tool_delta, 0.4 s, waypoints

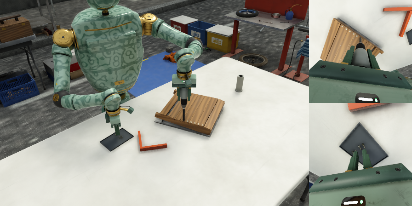R -240 852 992, 0 100 1, 20 1 -98, 14. L 102 697 1039, 0 100 0, -99 0 11, 36. Base. Camera 893, -3 57 82, 100 6 0

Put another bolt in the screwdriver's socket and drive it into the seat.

R500500500500500500500 L501500498500500500490
